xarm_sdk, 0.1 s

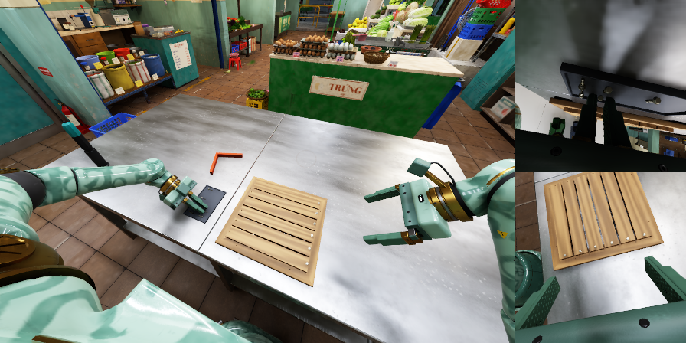R 461 -136 192, 1 59 -81, 100 -3 -1, 110. L 398 350 18, 1 -79 -61, 100 2 0, 10. Base. Head 23 46. Camera 162 32 562, 64 27 -72, 39 -92 0
right.set_servo_cartesian([460.5, -136.5, 192.3, -179.6, -36.0, 88.1])
right.set_gripper_position(847)
left.set_servo_cartesian([397.9, 349.8, 18.3, 179.9, 52.1, 90.9])
left.set_gripper_position(78)
base.move(0.0, 0.0, 0.0)
head.move(23.1, 45.6)

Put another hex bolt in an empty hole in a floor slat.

right.set_servo_cartesian([460.6, -136.5, 192.2, -179.5, -36.0, 88.0])
left.set_servo_cartesian([398.3, 349.9, 16.8, 179.9, 52.1, 90.9])
left.set_gripper_position(1)
base.move(0.0, -0.1, 0.0)
head.move(23.3, 45.6)
